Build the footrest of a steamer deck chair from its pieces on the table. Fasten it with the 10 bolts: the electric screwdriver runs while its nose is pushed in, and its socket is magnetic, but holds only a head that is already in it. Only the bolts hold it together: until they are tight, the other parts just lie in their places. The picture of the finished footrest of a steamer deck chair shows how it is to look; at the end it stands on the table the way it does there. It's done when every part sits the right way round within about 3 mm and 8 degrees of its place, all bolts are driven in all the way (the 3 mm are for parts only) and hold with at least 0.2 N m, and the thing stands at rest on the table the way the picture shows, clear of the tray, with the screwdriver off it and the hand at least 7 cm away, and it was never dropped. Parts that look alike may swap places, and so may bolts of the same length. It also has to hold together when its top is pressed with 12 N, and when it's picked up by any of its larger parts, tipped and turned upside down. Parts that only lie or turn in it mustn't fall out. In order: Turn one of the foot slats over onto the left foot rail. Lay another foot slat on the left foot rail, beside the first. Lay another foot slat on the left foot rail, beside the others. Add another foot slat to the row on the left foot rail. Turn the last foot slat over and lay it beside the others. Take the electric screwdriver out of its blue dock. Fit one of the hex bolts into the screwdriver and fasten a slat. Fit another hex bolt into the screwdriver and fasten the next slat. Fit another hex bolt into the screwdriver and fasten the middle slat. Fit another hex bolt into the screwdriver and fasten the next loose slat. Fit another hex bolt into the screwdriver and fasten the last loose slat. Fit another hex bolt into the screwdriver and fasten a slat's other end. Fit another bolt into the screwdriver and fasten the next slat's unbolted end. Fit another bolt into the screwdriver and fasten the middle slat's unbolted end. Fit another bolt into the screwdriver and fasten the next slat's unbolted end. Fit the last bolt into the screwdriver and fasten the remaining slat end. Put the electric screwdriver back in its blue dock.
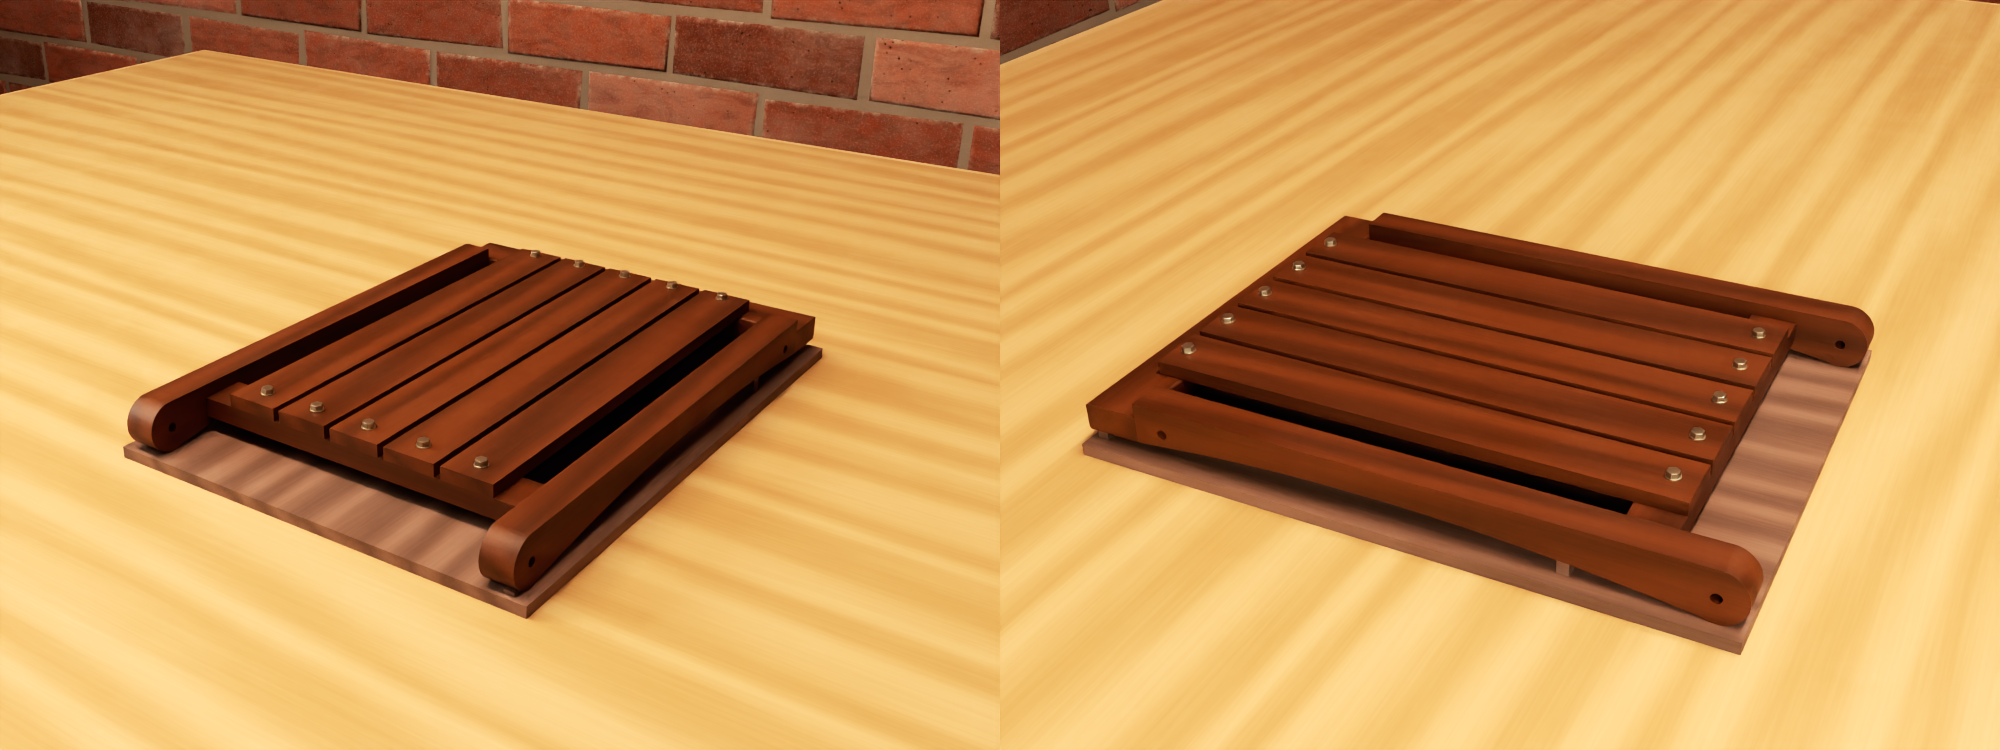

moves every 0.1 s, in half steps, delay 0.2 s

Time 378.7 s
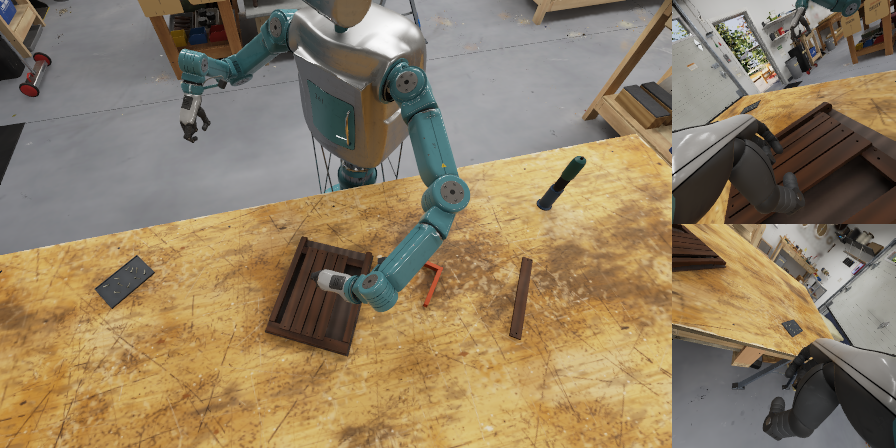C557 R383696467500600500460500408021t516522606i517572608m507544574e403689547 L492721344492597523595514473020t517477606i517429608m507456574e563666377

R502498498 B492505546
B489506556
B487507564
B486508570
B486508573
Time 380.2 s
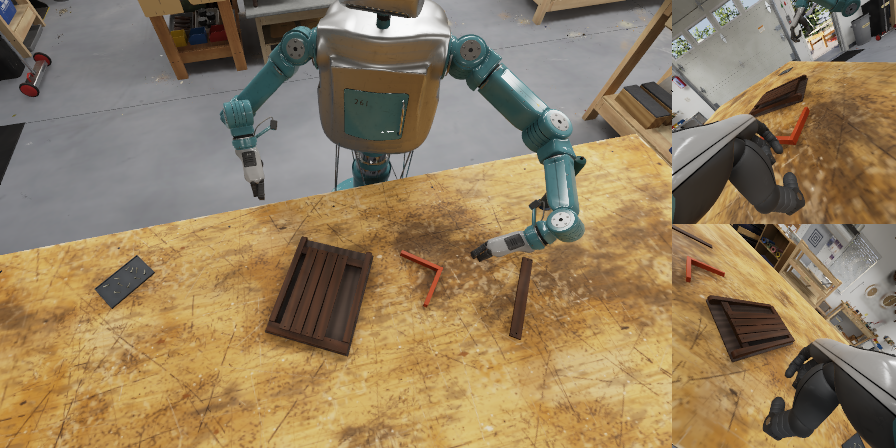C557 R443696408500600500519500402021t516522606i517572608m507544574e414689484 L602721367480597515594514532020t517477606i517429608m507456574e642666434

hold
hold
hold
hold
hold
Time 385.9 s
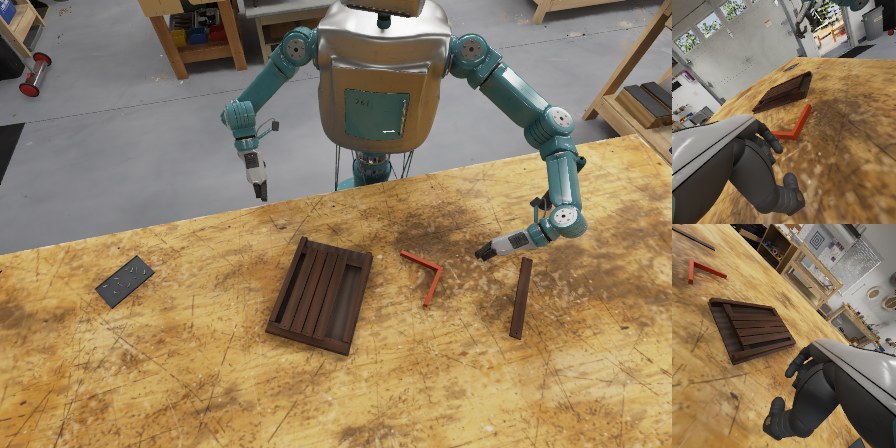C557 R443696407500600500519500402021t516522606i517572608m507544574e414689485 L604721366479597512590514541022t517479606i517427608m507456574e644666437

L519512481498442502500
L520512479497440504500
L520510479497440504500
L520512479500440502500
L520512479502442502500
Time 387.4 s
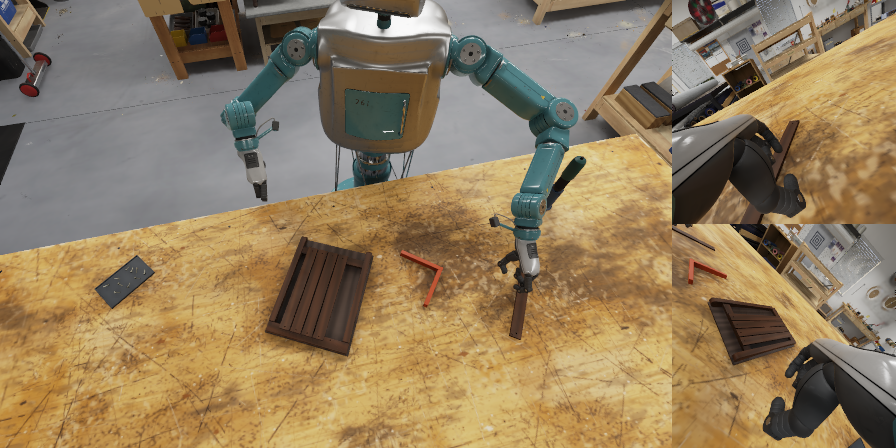C557 R443696407500600500519500402021t516522606i517572608m507544574e414689485 L619729348480596480459510591023t517479607i517427608m507456574e649669445

L521510473512440500500
L523508471512440498500
L521510473512444498500
L518516477512452498500
L513520484511464498500
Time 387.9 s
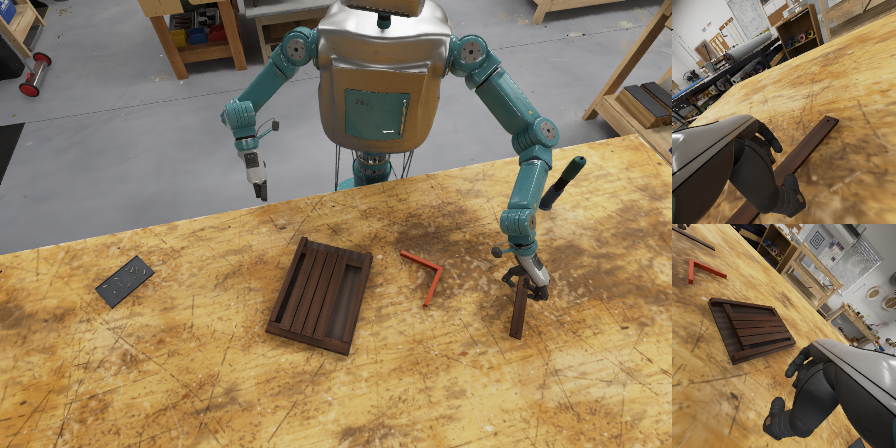C557 R443696407500600500519500402021t516522606i517572608m507544574e414689485 L625732341490598482418502557023t517479607i517427608m507456574e635676433

L508522489509476497500
L503520494504486499500
L500516498
L500510500
L500504502
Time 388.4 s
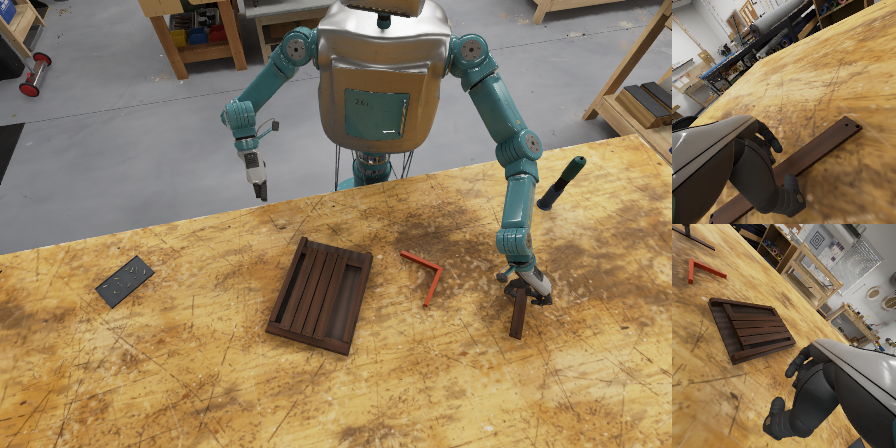C557 R443696407500600500519500402021t516522606i517572608m507544574e414689485 L627737338494599486408500540023t517479607i517427608m507456574e624677426

hold
hold
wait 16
L502504500
L504508501
L502510500
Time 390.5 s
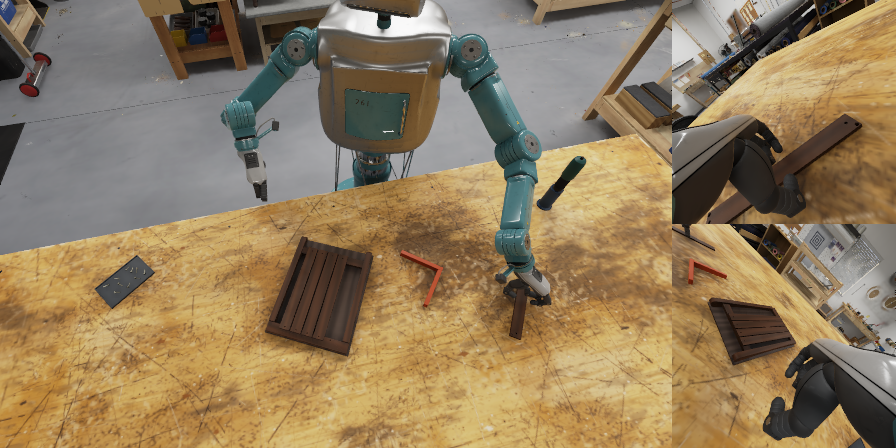C557 R443696407500600500519500402021t516522606i517572608m507544574e414689485 L627737338494599486408500540023t517479607i517427608m507456574e624677426

L500510500
L500508500
L500506500
L500506500
L500506500
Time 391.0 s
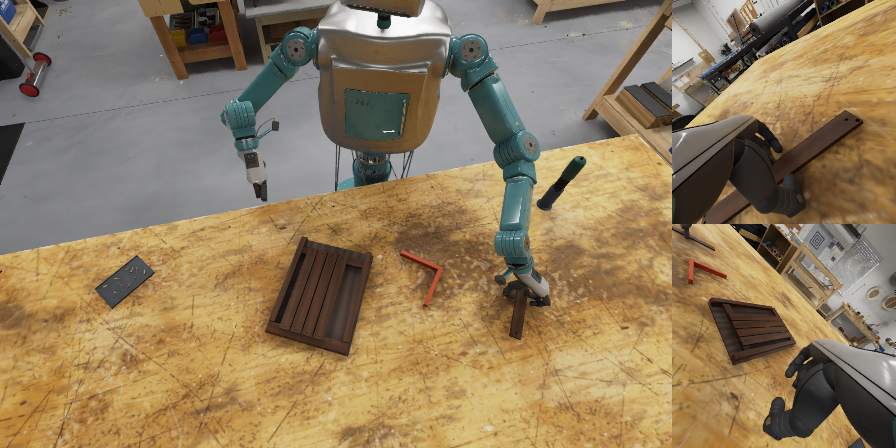C557 R443696407500600500519500402021t516522606i517572608m507544574e414689485 L627739338494599486408500540023t517479607i517427608m507456574e623678426

L500506500
L500500500
hold
hold
hold
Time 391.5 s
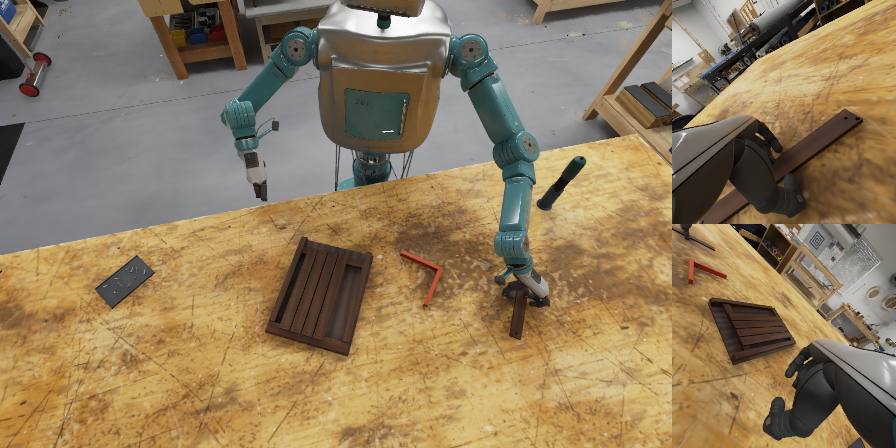C557 R443696407500600500519500402021t516522606i517572608m507544574e414689485 L627740338494599486408500540023t517479606i517427608m507456574e623678426

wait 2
Lt500499500i500501500
Lt501494500i501506500
Lt501489500i501511500
Lt500499500i500501500
Lt500500499i500499499m500500498
Li500499499
Lm500500498
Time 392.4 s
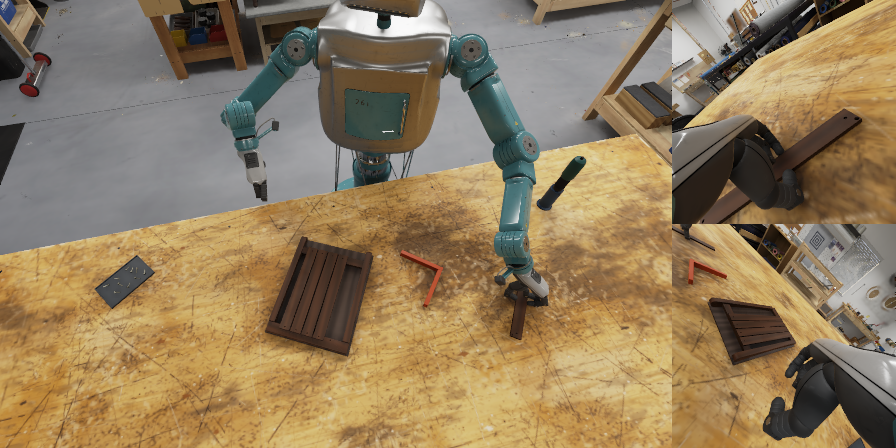C557 R443696407500600500519500402021t516522606i517572608m507544574e414689485 L627740338494599486408500540016t517475606i517431608m507456573e623678426

Lm500500498
Lt500499500i500501500
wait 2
Li500501500
Lt500499500
hold
Lt500497500i500502500
Lt501495499i501505499m500500498
L500494500t501494498i501506498m500500497
L500482500m500500497
L500470500t500493498i501506498m500500497
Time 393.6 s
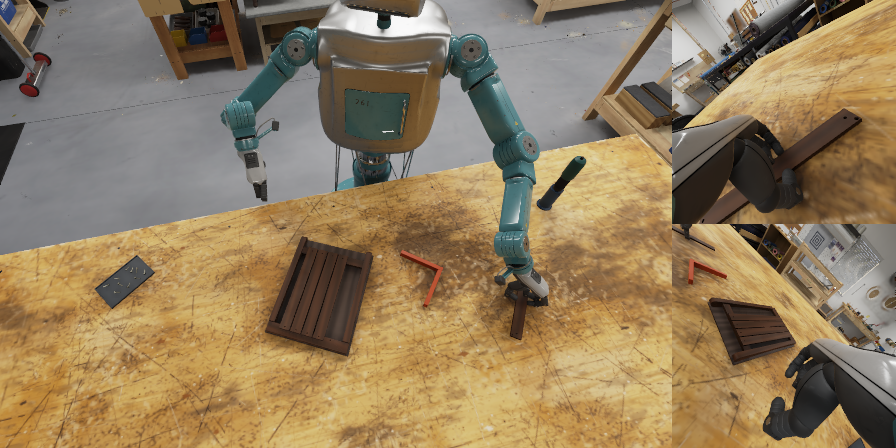C557 R443696407500600500519500402021t516522606i517572608m507544574e414689485 L627740339494599486408500540013t517473606i517433608m507456569e623678426

L500464500m500500497
L502468498m500500497
hold
L500496500m500499498
hold
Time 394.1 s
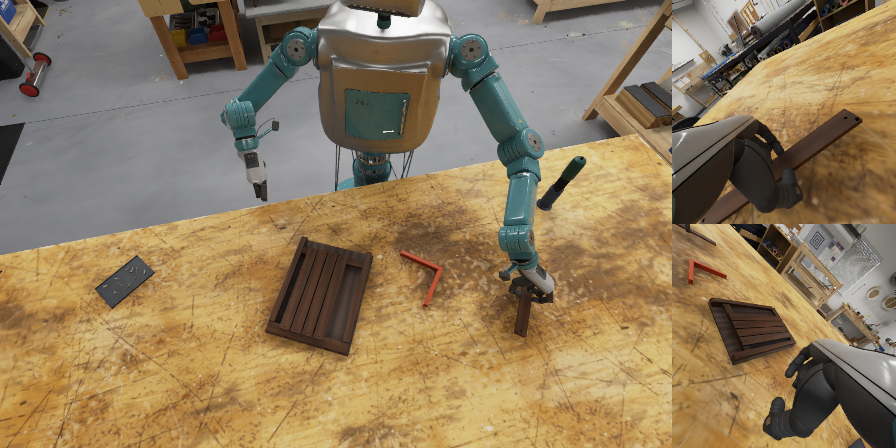C557 R443696407500600500519500402021t516522606i517572608m507544574e414689485 L628732338494599486408500540013t517472607i518433608m507456564e626676426

hold
L500500500
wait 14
Lt501493497
hold
hold
hold
hold
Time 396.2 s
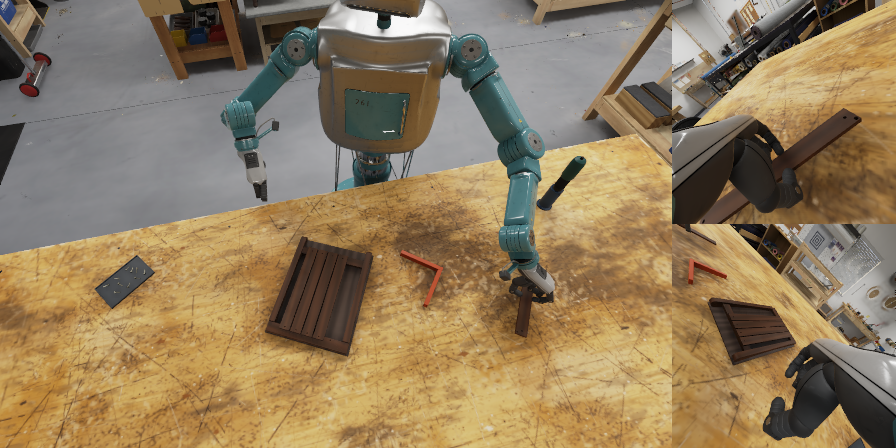C557 R443696407500600500519500402021t516522606i517572608m507544574e414689485 L628733338494599486408500540013t518472606i517433608m507455563e626676426

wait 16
L498498500
R504496499501502496500 L493492503499500504500
R511490496501504492500 L487484506499502508500
R518480491502506488500 L473472514495506515500
R526474490505508483500 L456460519494508523500
R533466487506512477500 L441452525491510531500
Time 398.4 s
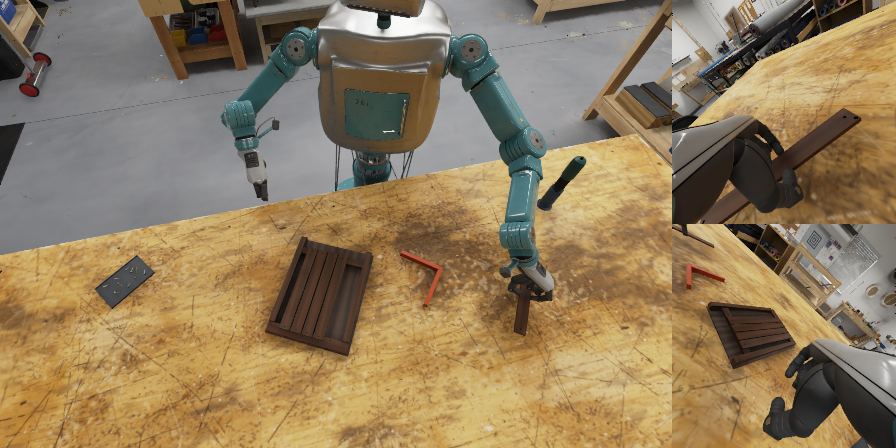C557 R446694406506600501517500401021t516522606i517572608m507544574e415689482 L624729340488598485409495542013t518472606i517433608m507455563e629676428

R537462484504514474500 L433448527490512537500
R537458482504514474500e504486464 L428448531492512539500e538492531
R537458484505514472500 L424446530491512541500
R537460484507514473500e503482470 L422446530489514541500
R539460482507514473500e498480473 L422444530489514541500
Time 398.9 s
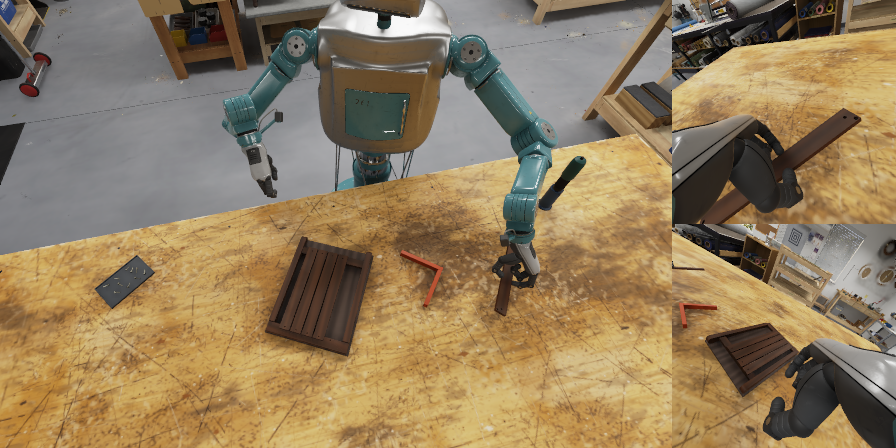C557 R456683402528596503505502400021t516522606i517572608m507544574e418687472 L605715347456588479419472552013t518472606i517433608m507455563e638675436

R539460484505516472500 L424444530489514543500
R539462484505516472500 L422446530491514543500
R539462484505514472500 L424448530491512541500
R539462482505514472500 L422448530489512541500
R539462484505514472500 L422448530489514543500
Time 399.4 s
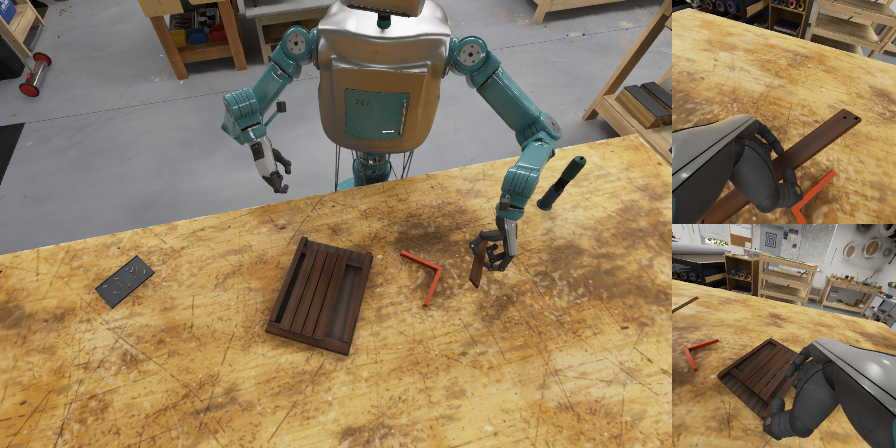C557 R467673398552585502492507401021t516522606i517572608m507544574e421685464 L584700355425563479441451564013t518472606i517433608m507455563e643676441

R541462486505514472500 L422448528489514543500
R539462486507514473500e505488481 L425450526489512541500
R537462486506514475500 L427452526490512537500e489520506
R533466487504514476500 L431456525490512535500
R530472491503510480500 L442460521491510531500
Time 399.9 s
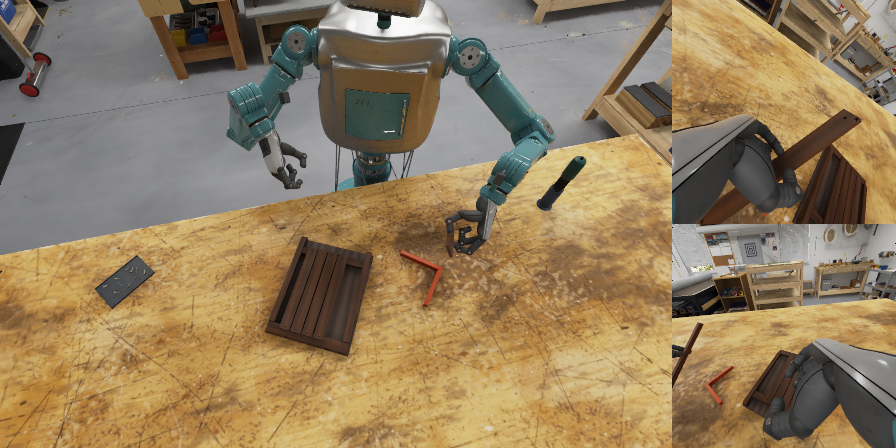C557 R478662394571570498482516403021t516522606i517572608m507544574e426683457 L563686363406530484469441574013t518472606i517433608m507455563e641682445

R521482493502506486500 L461474514494506521500
R513490496502504490500 L476484508496504512500
R507496497 L489494502499502506500
hold
R500500500 L500500500
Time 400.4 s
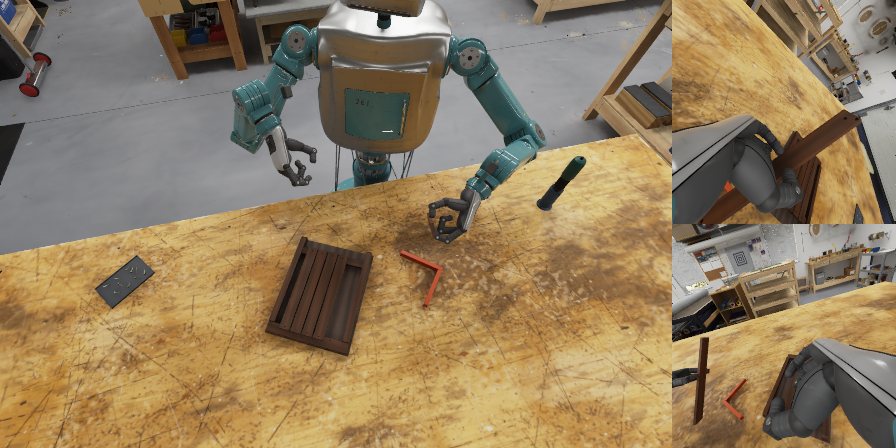C557 R484657392579561495479520404021t516522606i517572608m507544574e429683454 L553678367402513489483440578013t518472606i517433608m507455563e638686445

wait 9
Lt500494497
hold
hold
B501499504
B502496515
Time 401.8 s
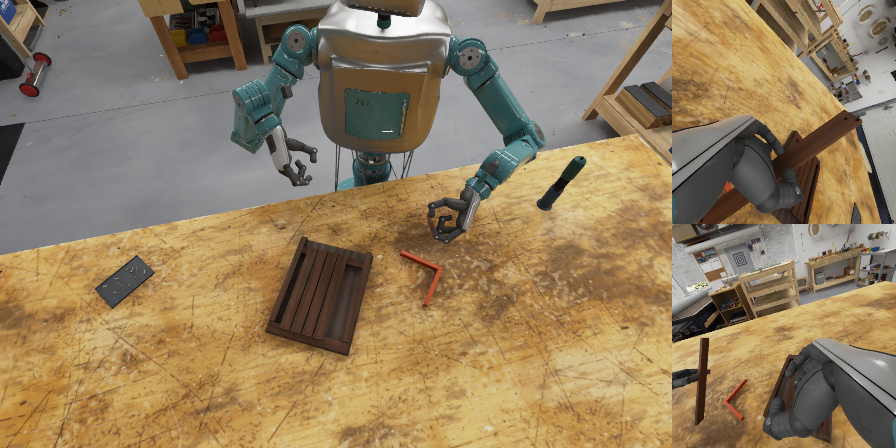C557 R484657392579561495479520404021t516522606i517572608m507544574e429683454 L553678367401513489483440578013t517472606i517433608m507455563e638686445

B504493531
B507490545
B509487556
B510485565
B511484570
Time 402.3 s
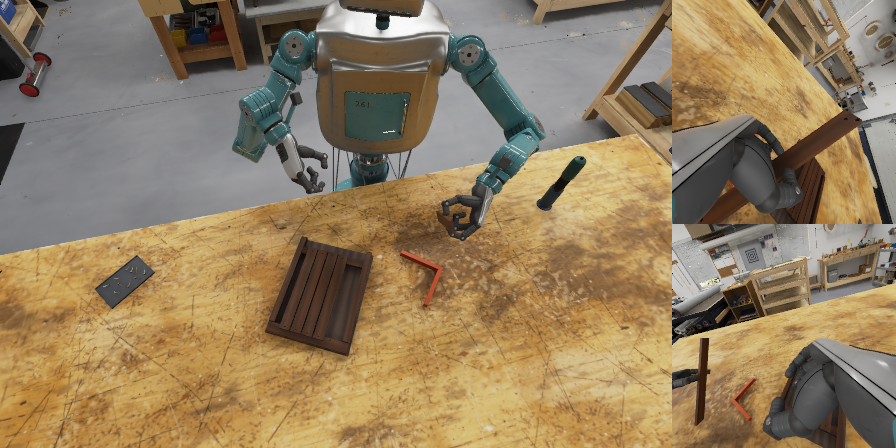C557 R495657384579561505491520402021t516522606i517572608m507544574e433683439 L567678368404513476473440575013t517472606i517433608m507455563e641686457

B511484571
B510485569
B510486564
B509487555
Lt500494498 B506490543
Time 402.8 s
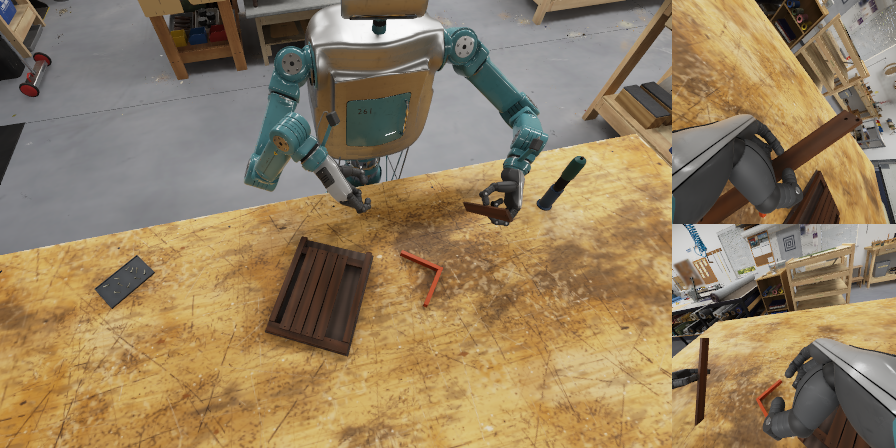C557 R521657374575561526517520403021t516522606i517572608m507544574e447683410 L594678377413513452455440566013t517472606i517433608m507455563e643686482

B504493530
R500498502 B502497515
hold
hold
hold
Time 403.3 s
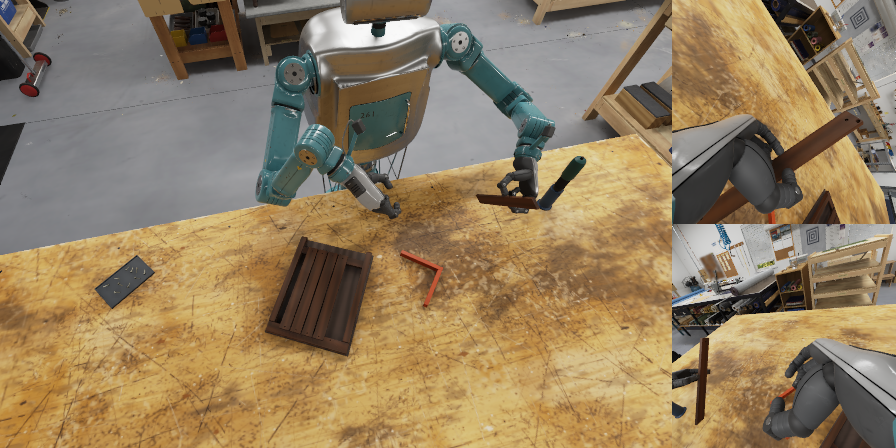C557 R531657371572561533526520406021t516522606i517572608m507544574e454683401 L604679382418513444448440561013t517472606i517433608m507455563e642686491

hold
hold
hold
Lt501494498
hold
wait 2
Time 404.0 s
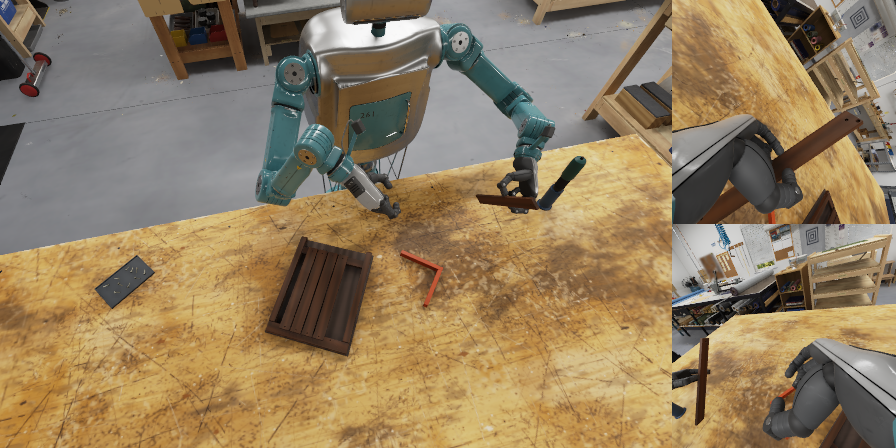C557 R531657372572561533526520406021t516522606i517572608m507544574e454683401 L604678382418513444448440561013t517472606i517433608m507455563e642686491

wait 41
R502502500500502498500 L496498499
R508508501503502496500 L490496498497502504500
R516516501508506491500t500498500i500502500 L479494494493504507500
R526526500513510484500 L463494490488506512500
R536536500516514476500t500499500 L444496485481508517500
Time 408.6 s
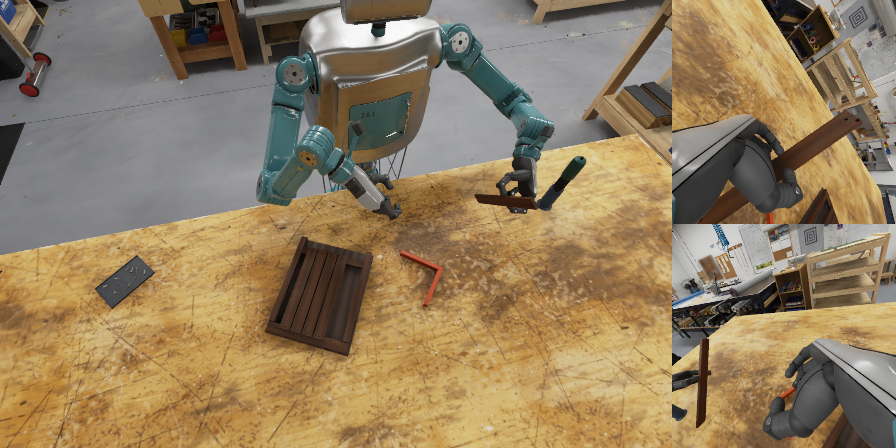C557 R533658372575558533525521405022t516521606i517572608m507544574e454685402 L601678381417509445451440563013t517472606i517433608m507455563e641687490

R546546502519518471500 L426498482476512522500
R552550503521520469500 L416500480473512526500
R554550503523520469500 L412500479471512528500
R554546505521518473500 L410498479471514528500
R552540506516514478500 L414498480473514526500
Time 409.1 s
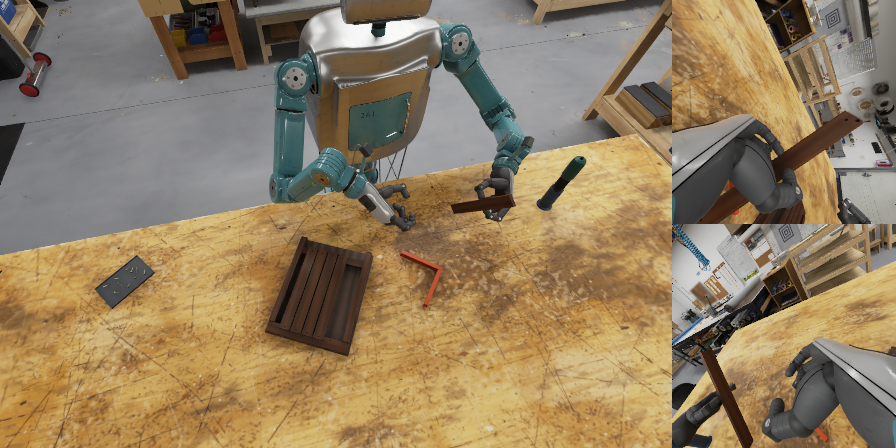C557 R545669372591531528517533407023t516520606i517573608m507544574e462701416 L582676377413481454470447579013t517472606i518433608m507455563e629698486

R545530509510510486500e515522531 L424496481478510523500
R539520510505506493500e502508512 L437496486483508517500
R529514509 L455498491488506512500
R519508505 L475498494
R510504502 L487500496498500502500
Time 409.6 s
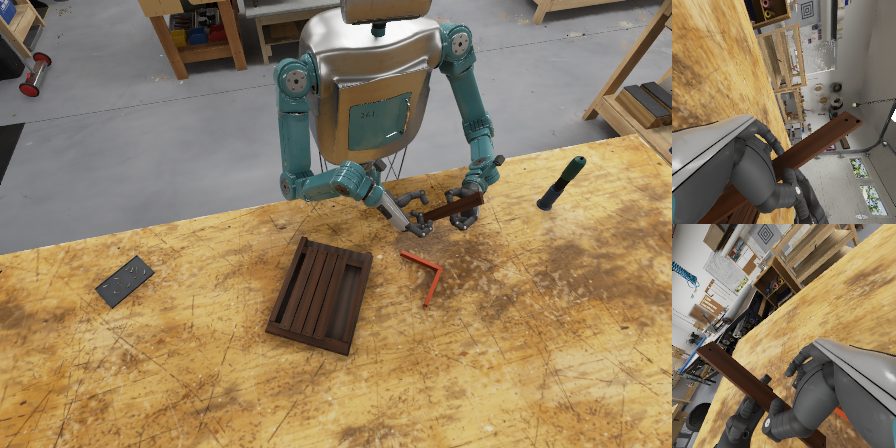C557 R557676373596518522514539409023t516520606i517573608m507544574e466706423 L563674373415457468487459590013t517472606i518433608m507455563e615705479

R504502501
hold
hold
hold
R498500500500500498500
hold
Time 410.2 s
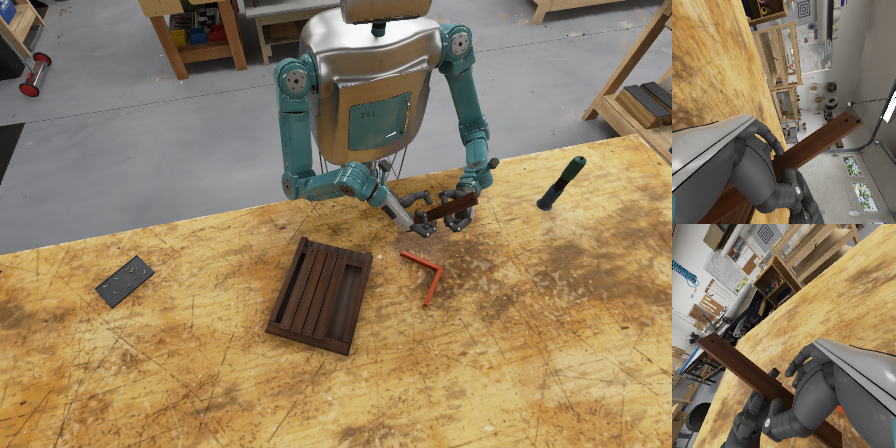C557 R558676374596518523514539409023t516520606i517573608m507544574e467706423 L561674373416456469487460591013t517472606i518433608m507455563e614706478

hold
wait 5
Li501506497
hold
hold
hold
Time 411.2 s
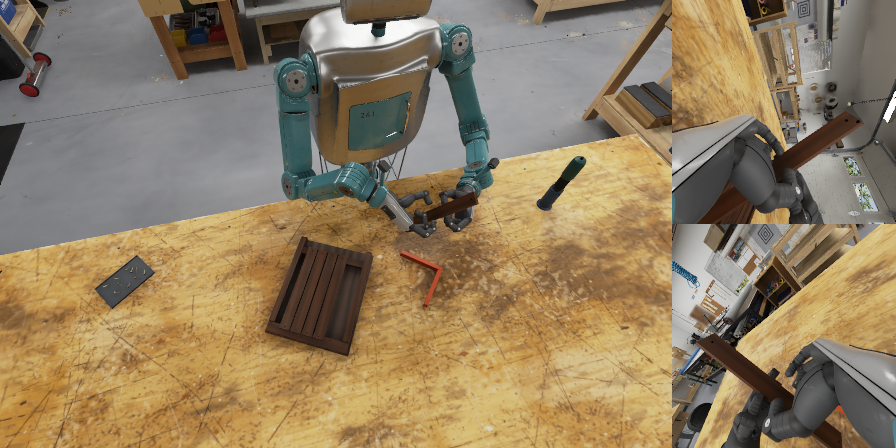C557 R558676374596517523514539409023t516520606i517573608m507544574e467706424 L562674373416456469487460591013t517472606i518433608m507455563e614706478

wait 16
R502500500
R508502501503502496500e500502502
R514506502503504492500
R515508505e497504506
R517506507e494498497
R515506505500500498500
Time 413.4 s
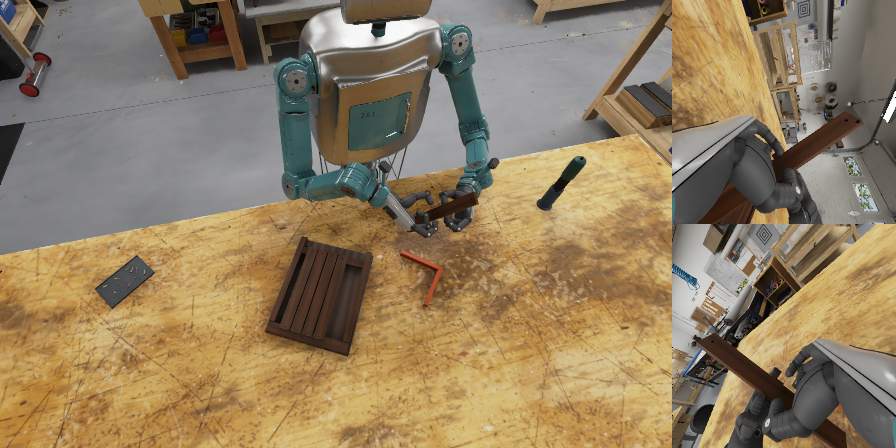C557 R560677374597514521514540409023t516520606i517573608m507544574e467707425 L562674373416456469487460591013t517472606i518433607m507455563e614706478

R514504502
hold
R502500500
hold
hold
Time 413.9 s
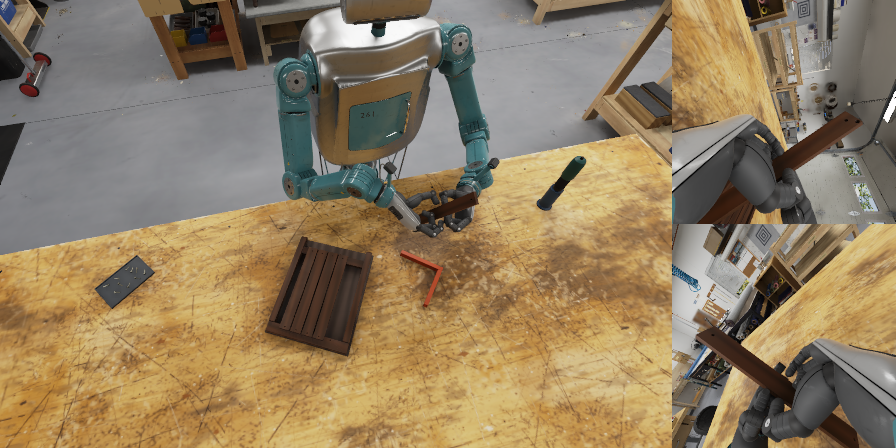C557 R563678375597513521514540409023t516520606i517573608m507544574e468707424 L562674373416456469487460591013t517472606i518433607m507455563e614706478

hold
hold
hold
Li501506498
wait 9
Lt501493498
hold
hold
hold
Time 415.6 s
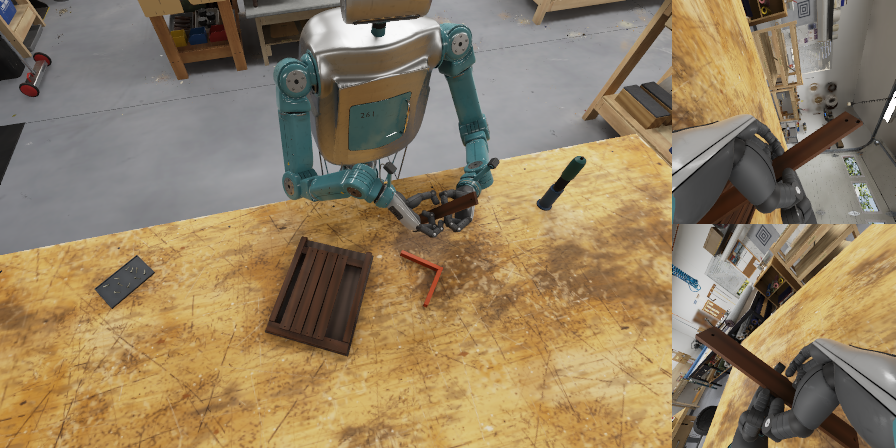C557 R563678375597513521514540409023t516520606i517573608m507544574e468707425 L562674373416456469487460591013t518472606i518433608m507455563e614706478

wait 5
Rt500504500i500496500
Rt501509500i501490500
Rt501505500i500499499
Rt500501500i500500499m500500499
Ri500500499m500500498
Rm500500497
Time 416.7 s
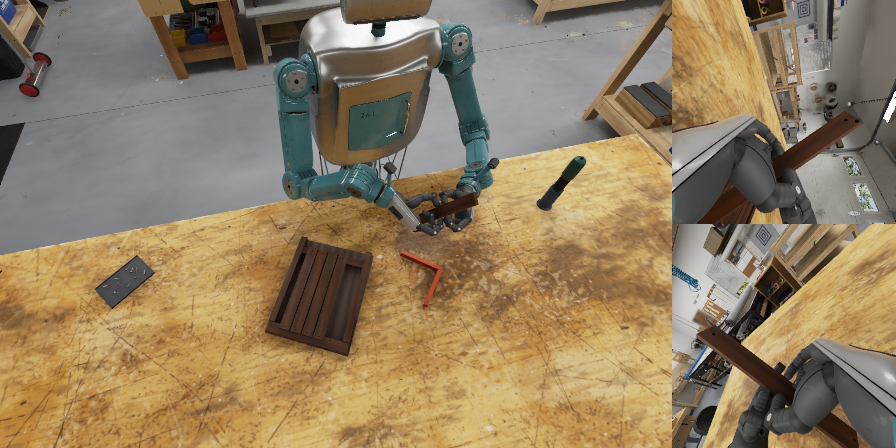C557 R563678375597513521514540409015t517526606i517569607m507544574e468707425 L562674373416456469487460591013t518472607i518433608m507455563e614706478

Ri500499500
Rt500501500i500499500
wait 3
Ri500499500m500500499
Rt501502499
Rt501504499i501497499m500500499
Rt501506498i501495498m500500497
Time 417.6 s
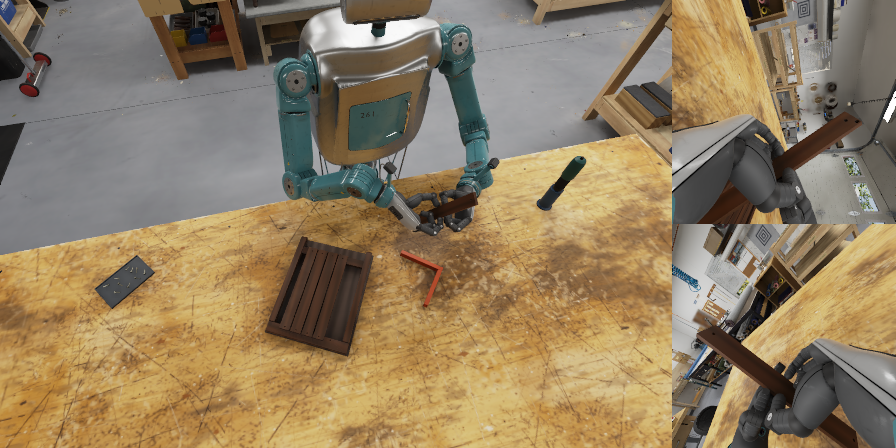C557 R563678375597513521514540409014t517526606i517567607m507544570e468707425 L562674373416456469487460591013t518472607i518433608m507455563e614706478

Lt501494497
Ri501494498m500500497
Rm500500497
Rt500506498m500500497
Rm500500497
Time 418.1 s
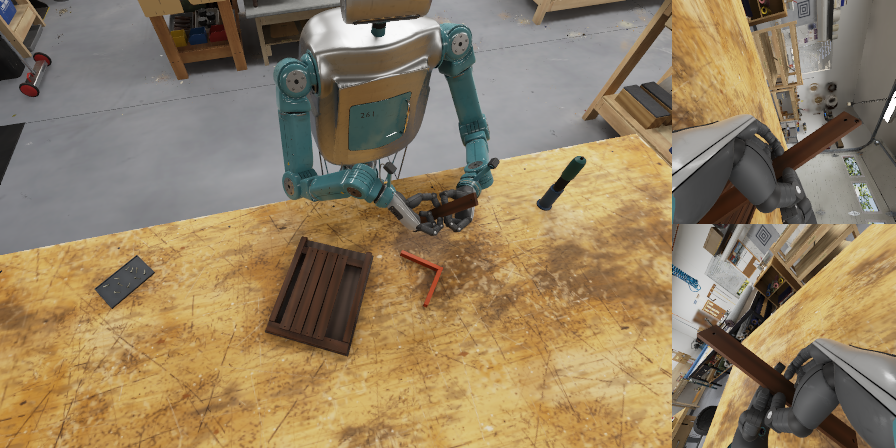C557 R563678375597513521514540409013t517527606i518566607m507544566e468707425 L562674373416456469487460591013t518472606i518433608m507455563e614706478

Rm500501498
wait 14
Lt500494498
hold
hold
hold
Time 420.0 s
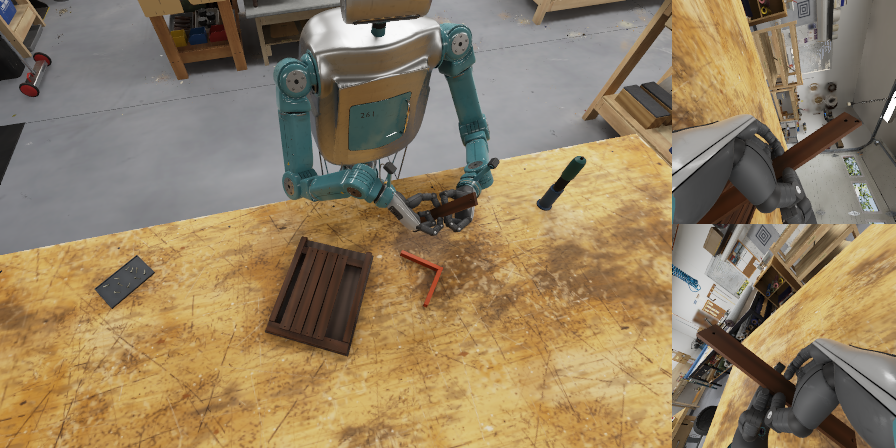C557 R563678375597513521514540409014t517527606i518566607m507545563e468707425 L562674373416456469487460591013t518472606i518433608m507455563e614706478

Lt500495498i500505498
Lt500498499i500502499
Lt500501500i500499500
Lt500502500
Lt500502500i500498500
Lt500503500i500497500
Lt499506501i499494500m500501502
Lt499507501i499494500m500501506
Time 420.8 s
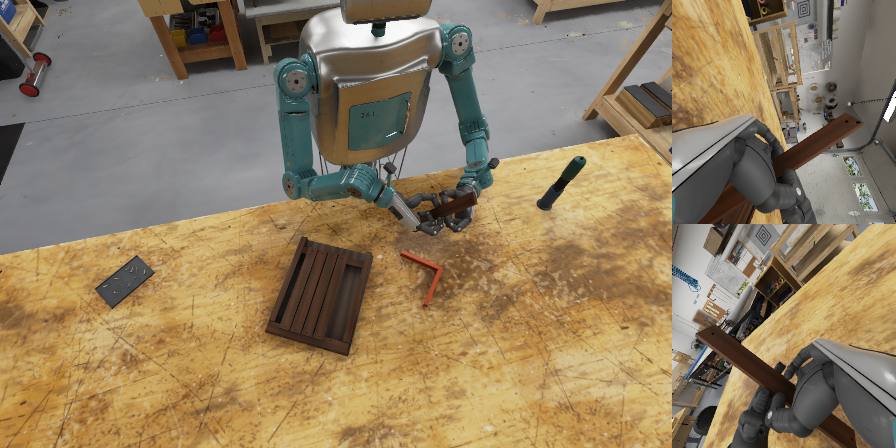C557 R563678375597513521514540409014t517527606i518566607m507545563e468707425 L562674373416457469487460591016t518474606i517431608m507455563e614706478

Lt499505500m500502507
Lm500501507
Lm500500505
Lm500499504
hold
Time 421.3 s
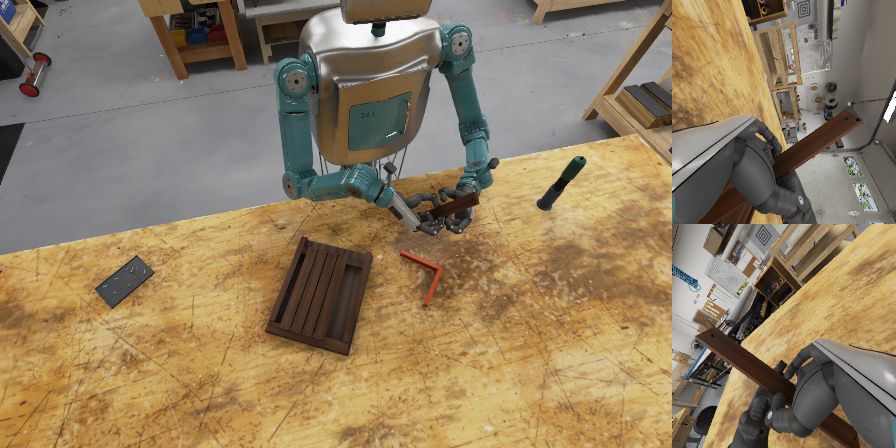C557 R563678375597513521514540409014t517527606i518566607m507545563e468707425 L562674373416456469487460591025t516481606i516425608m507457571e614706478

hold
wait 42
R494500497 L506502501
R487500496498498502500 L512504504
R474506488493492505500 L523506508
R459514479487484508500 L532508515500500498500
